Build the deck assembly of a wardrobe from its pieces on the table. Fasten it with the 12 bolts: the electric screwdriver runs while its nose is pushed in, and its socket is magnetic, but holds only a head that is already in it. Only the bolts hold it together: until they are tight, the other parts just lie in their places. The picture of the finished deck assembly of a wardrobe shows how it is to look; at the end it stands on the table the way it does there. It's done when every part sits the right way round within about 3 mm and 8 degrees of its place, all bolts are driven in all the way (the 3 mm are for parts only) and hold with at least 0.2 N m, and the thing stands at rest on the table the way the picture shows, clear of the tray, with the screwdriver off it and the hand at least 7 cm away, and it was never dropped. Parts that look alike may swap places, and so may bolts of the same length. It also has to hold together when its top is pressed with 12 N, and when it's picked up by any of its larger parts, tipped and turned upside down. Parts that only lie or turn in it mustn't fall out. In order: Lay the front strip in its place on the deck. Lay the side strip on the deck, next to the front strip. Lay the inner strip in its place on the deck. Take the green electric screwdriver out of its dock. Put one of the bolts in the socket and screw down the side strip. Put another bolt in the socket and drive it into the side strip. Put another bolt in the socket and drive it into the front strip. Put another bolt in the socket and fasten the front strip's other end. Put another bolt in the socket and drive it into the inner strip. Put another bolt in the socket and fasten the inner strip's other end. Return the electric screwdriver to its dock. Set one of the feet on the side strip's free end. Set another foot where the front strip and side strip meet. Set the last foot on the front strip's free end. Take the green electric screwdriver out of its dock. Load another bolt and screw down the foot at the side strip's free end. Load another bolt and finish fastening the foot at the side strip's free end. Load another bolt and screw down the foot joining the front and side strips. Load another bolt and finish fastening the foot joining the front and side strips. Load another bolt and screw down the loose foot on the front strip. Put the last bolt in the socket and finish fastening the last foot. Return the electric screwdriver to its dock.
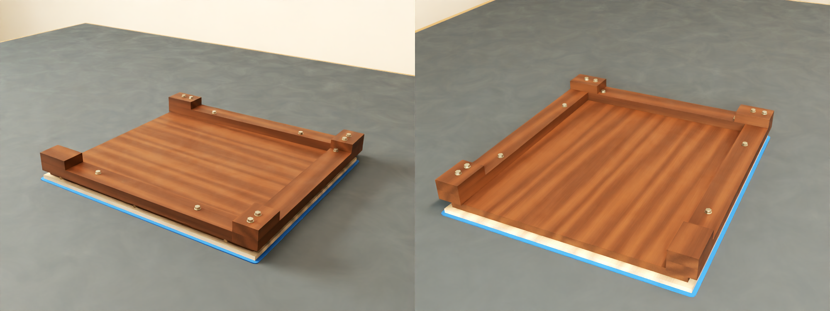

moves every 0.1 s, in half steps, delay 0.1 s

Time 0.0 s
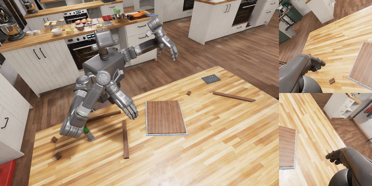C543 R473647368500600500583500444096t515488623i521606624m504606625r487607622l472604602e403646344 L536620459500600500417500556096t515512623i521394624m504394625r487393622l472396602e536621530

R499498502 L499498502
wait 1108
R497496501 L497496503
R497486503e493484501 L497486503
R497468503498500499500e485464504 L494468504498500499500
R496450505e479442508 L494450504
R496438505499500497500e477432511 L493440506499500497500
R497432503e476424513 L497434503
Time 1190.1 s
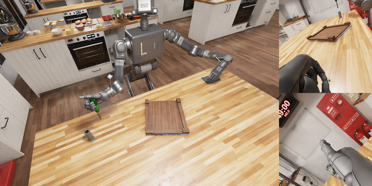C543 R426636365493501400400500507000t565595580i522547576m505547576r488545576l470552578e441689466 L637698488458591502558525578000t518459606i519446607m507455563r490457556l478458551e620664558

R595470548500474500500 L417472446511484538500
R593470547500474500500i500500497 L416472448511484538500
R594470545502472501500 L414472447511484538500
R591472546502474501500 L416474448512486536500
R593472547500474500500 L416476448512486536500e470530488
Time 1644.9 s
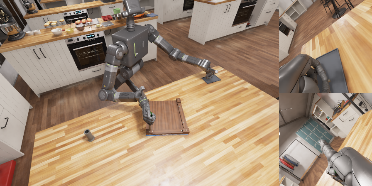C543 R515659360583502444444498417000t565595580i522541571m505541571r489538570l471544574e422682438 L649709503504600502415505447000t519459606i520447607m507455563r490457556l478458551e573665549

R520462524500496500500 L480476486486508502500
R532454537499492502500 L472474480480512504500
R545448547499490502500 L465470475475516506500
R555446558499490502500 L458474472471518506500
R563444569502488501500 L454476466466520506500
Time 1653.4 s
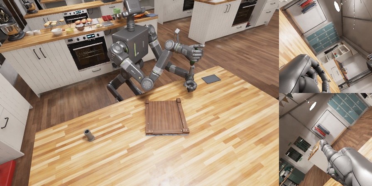C543 R590602436599501489489498401000t565595580i522541570m505541571r489538570l471544574e503664444 L573673437422482441439501580000t518459606i519447608m507455563r490457556l478458551e546685544

R493516492501518503500 L501496498491500496500
R491526491501528503500e504500506 L500498500490500493500
R490532489499536502500e505492498 L500498500490500493500
R491536485500540500500e507490499 L499500502492500494500
R492536483500542500500e512488503 L497500501493500497500
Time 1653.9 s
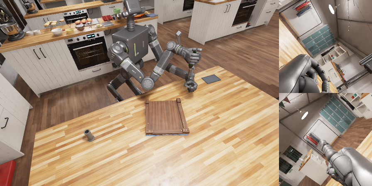C543 R589608433595502470470497405000t565595580i522541570m505541571r489538570l471544574e503664445 L573673436421481442440509579000t518459606i519447608m507455563r490457556l478458551e546684542

R492536483500542500500e516484503
R492536483499542502500e517478497
R494536484499538502500e519474498
R492538488500534500500e515474496
R493538490502526501500e510480493
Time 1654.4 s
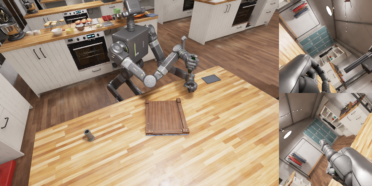C543 R587617428580501440440497420000t565595580i522541570m505541571r489538570l471544574e506660445 L573673437421480442440512579000t518459606i519447608m507455563r490457556l478458551e545684541

R494532493502516501500
R497524497e500498496
R497514501
hold
L497496501
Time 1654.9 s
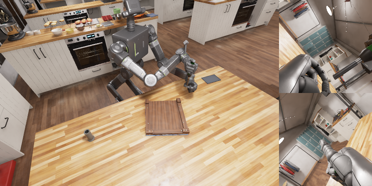C543 R586624426574501433433497426000t565595580i522541570m505541571r489538570l471544574e507658444 L573673437421480442440511579000t518459606i519447608m507455563r490457556l478458551e545684541

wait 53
R497498501
R501502503
R500506504
hold
R498500504
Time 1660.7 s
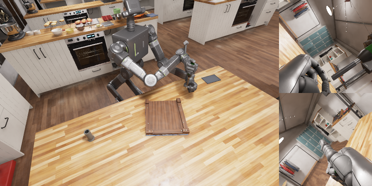C543 R586625427574501433433497426000t565595580i522541570m505541571r489538570l471544574e507659444 L573673437421480442440511579000t518459606i519447608m507455563r490457556l478458551e545684541

hold
R497500501
R497502501
R497502501
R497502501
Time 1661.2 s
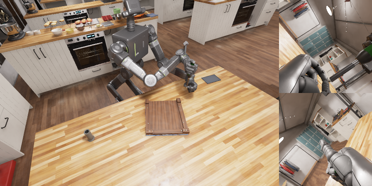C543 R586626427574501433433497426000t565595580i522541570m505541571r489538570l471544574e507659444 L573673437421480442440511579000t518459606i519447608m507455563r490457556l478458551e545684541

R497502501
R497502501
R498500499
hold
R497500501
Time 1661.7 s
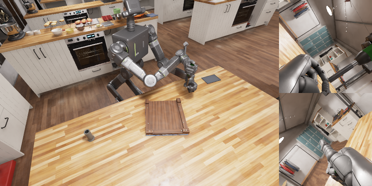C543 R586627427574501433433497426000t565595580i522541570m505541571r489538570l471544574e506660445 L573673437421480442440511579000t518459606i519447608m507455563r490457556l478458551e545684541

Lt501493495
hold
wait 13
Li501504498
hold
hold
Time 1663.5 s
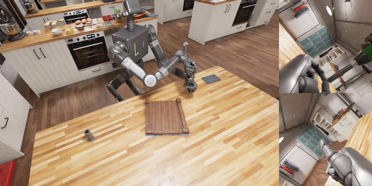C543 R586627427574502433433497426000t565595580i522541570m505541571r489538570l471544574e506660445 L573673437421480442440511579000t518459606i519447607m507455563r490457556l478458551e545684541

hold
hold
hold
hold
hold
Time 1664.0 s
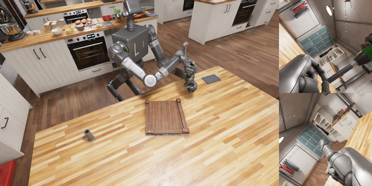C543 R586627427574502433433497426000t565595580i522541570m505541571r489538570l471544574e506660445 L573673437421480442440511579000t518459605i520447607m507455563r490457556l478458551e545684541

Lt502493496
hold
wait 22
R499494502
R499492502
R497488501
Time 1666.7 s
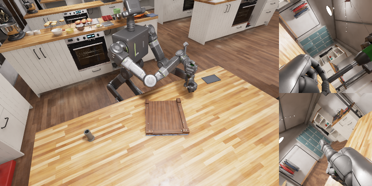C543 R586627427574502433433497426000t565595580i522541570m505541571r489538570l471544574e506660445 L573673437421480442440511579000t518459606i520447607m507455563r490457556l478458551e545684541

R497486501
R497484501
R497486501
hold
hold
